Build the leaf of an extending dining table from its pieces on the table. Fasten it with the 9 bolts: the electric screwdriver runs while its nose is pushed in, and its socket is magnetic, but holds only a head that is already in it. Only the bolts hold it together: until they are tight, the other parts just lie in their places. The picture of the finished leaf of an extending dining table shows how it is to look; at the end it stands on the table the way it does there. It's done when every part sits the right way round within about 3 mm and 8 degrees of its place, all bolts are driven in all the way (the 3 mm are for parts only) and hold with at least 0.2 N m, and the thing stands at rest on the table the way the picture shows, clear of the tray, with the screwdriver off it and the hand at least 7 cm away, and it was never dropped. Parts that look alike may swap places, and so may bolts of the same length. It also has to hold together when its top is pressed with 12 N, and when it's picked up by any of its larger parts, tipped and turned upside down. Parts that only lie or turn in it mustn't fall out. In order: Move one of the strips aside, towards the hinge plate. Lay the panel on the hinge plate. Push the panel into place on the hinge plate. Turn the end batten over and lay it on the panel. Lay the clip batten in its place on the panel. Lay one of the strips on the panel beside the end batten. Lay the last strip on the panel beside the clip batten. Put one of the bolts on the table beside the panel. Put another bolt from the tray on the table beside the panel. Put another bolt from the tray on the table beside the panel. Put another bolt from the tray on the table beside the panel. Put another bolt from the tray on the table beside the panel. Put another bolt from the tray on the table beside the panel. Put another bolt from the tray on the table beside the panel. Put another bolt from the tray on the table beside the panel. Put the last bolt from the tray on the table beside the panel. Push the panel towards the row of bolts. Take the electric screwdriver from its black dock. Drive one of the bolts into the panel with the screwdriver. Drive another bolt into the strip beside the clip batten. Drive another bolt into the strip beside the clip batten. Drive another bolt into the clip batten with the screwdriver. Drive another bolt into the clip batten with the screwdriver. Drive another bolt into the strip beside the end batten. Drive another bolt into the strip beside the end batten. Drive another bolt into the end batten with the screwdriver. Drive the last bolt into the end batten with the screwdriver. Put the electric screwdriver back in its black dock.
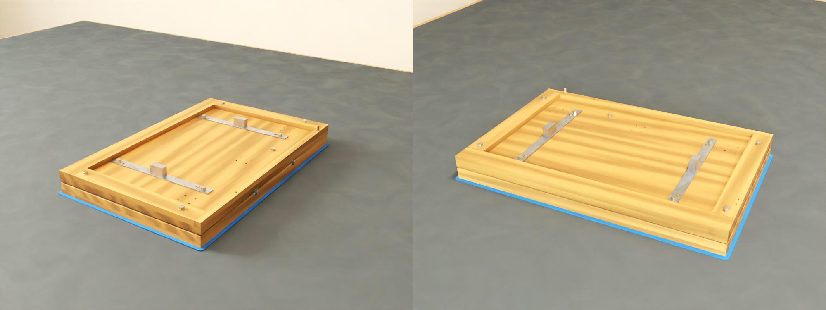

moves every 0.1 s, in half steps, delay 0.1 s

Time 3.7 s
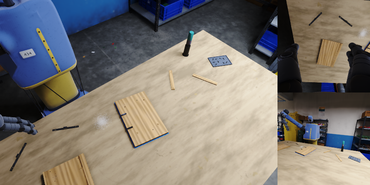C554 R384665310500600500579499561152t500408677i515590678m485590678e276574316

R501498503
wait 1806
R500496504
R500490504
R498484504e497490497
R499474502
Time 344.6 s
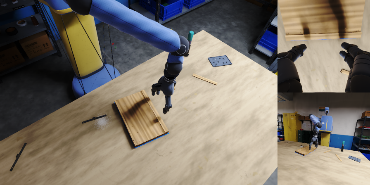C554 R534721392486599494468501595110t500433676i515565678m485566678e449590424

B500502500
B500506500
B500513500
B500521500
B500528500
B500535500
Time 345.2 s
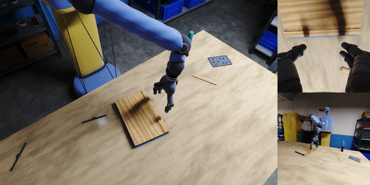C554 R538721395486599494468501595110t500433676i515565678m485566678e454590427

B500542500
B501548500
R499496502 B501554500
B500559500
B500563500
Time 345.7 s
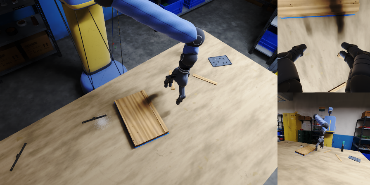C554 R556721409486599494468501595110t500433676i515565678m485566678e472590441

B500567501
B500570501
B500573500
B501574500
B501576501
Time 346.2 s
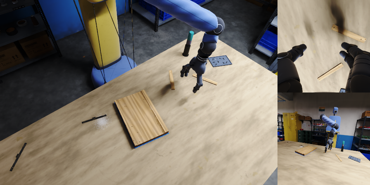C554 R584720431486599494467501595110t500433676i515565678m485566678e500590462

B500574501
B500574500
B501573500
B501571500
B500568501
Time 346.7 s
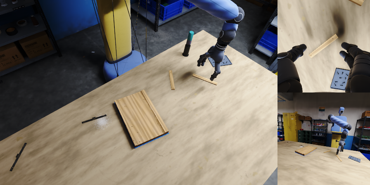C554 R616720454486599494467501595110t500433676i515565678m485566678e531589486

B500565501
B500561500
B500555500
B500549500
B501544500
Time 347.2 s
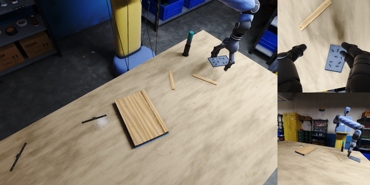C554 R645720477486599494467501594110t500433676i515565678m485566678e561589509

B501538500
B500531500
B500523500
B500516500
B500509500
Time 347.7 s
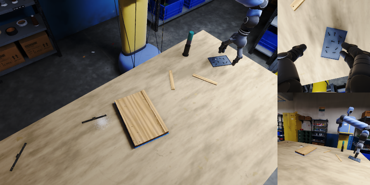C554 R658720487486599494467501594110t500433676i515565678m485566678e573589518

hold
hold
hold
hold
hold
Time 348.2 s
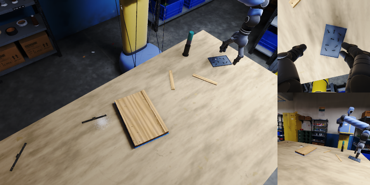C554 R659721487486599494467501594110t500433676i515565678m485566678e574589519

hold
hold
hold
hold
hold
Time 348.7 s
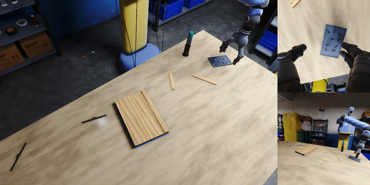C554 R659720487486599494467501594110t500433676i515565678m485566678e574589519

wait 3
Ri500501500
Rt500495501i500505501m500505501
Rt500489502i500513501m500513501
Rt500480501i500516502m500519501
Rt500481499i500515500m500518499
Rt500487499i500512500m500512499
Rt500493499i500508499m500506499
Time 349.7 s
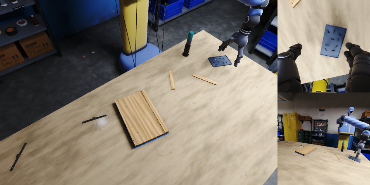C554 R659720487486599494467501594147t500414678i515582679m485585679e574590519

Rt500498500i500505499
hold
hold
hold
R499490502
R499482502t500503500i500497500m500496500
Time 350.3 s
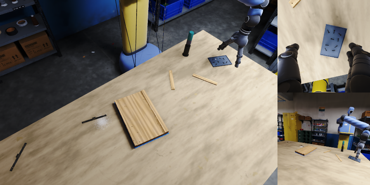C554 R659720487486599494467501594152t500408677i515590678m485591678e574589519

R494474500500504500500t500506502i500495502m500495502
R486472497500506500500t500515505i500488504m500488504
R479478494500512500500t500524506i500481505m500482505
R471486492501516498500t500527505i500479505m500479505
R466492493501518498500i500485503
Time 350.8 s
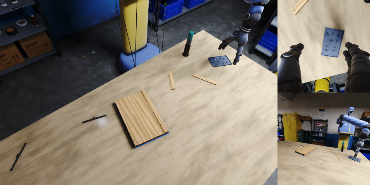C554 R656715486486599495473502596126t500427682i515576682m485576682e571586516

R466494493501518498500t500513500i500490501m500489501
R466494493501520498500t500507499i500493499m500493499
R465492490500520500500t500507498i500493499m500493499
R465492490500518500500t500507497i500492498m500493498
R465492490501518498500t500510496i500490497m500490497
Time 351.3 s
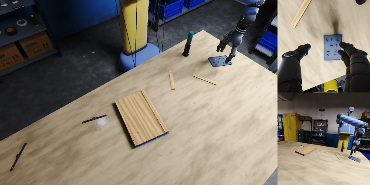C554 R646714483487599497492502600088t500448682i515558683m485558683e559585506

R463494489501520498500t500511495i500490496m500489496
R462494487501520498500t500513495i500488496m500487496
R464494488501520498500t500522492i500478494m500478494
R461494489500520500500t500522493i500477495m500477495
R452494485500526500500t500516495m500483496
